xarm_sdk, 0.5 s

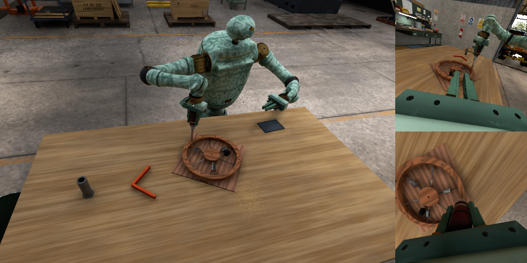R 400 -428 939, 5 -10 -99, -87 -49 1, 35. L 497 -20 962, 7 -99 -9, -100 -7 0, 10. Base. Camera 1128 -873 1631, -62 41 -66, 50 86 6
right.set_servo_cartesian([400.3, -428.3, 939.1, 179.6, -6.3, -60.3])
right.set_gripper_position(267)
left.set_servo_cartesian([496.7, -20.3, 962.1, 178.9, -85.1, -85.1])
left.set_gripper_position(78)
base.move(0.0, 0.0, 0.0)

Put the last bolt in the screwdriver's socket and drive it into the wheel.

right.set_servo_cartesian([400.3, -429.2, 934.7, 179.7, -6.1, -60.3])
right.set_gripper_position(191)
left.set_servo_cartesian([497.1, -20.7, 961.9, 179.4, -85.1, -85.6])
